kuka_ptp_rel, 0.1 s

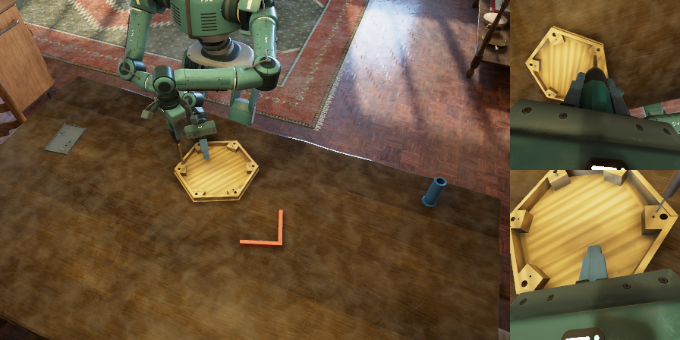R joints 40 4 -84 89 4 -57 -127, 420 165 23, 56 48 -67, 65 -76 0, 0. L joints 83 28 -79 85 -96 98 26, 510 119 212, -2 0 -100, -50 -87 1, 34. Torso joints 401. Base. Camera 1259 703 1111, -59 -24 -77, -38 92 0

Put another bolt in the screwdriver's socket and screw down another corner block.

L: PTP_REL {A1 -0.23, A2 -0.12, A3 -0.14, A4 -0.19, A5 -0.21, A6 -0.27, A7 -0.08}
L: GRIP(0.0)
